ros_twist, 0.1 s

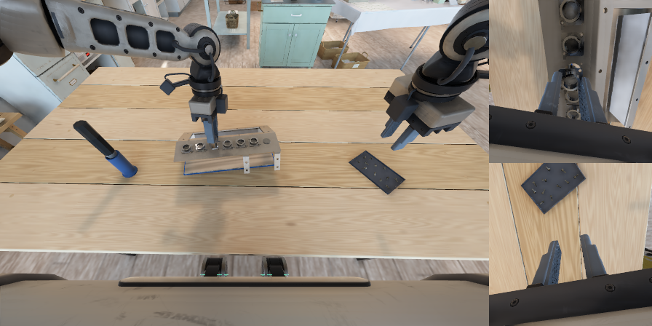R 370 -334 213, 3 -21 -98, -99 -13 0, 28. L 441 89 151, -17 3 -98, 97 -14 -18, 24. Base. Head 0 55. Camera 112 0 486, 57 0 -82, 0 -100 0

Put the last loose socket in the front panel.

right_twist: {linear: {x: 0.000, y: 0.000, z: 0.000}, angular: {x: 0.00, y: 0.00, z: 0.00}}
right_gripper: {position: 0.028}
left_twist: {linear: {x: 0.001, y: 0.000, z: -0.021}, angular: {x: 0.00, y: 0.00, z: 0.00}}
left_gripper: {position: 0.000}
cmd_vel: {linear: {x: 0.000, y: 0.000}, angular: {z: 0.00}}
head: {pan: 0.00, tilt: 0.00}
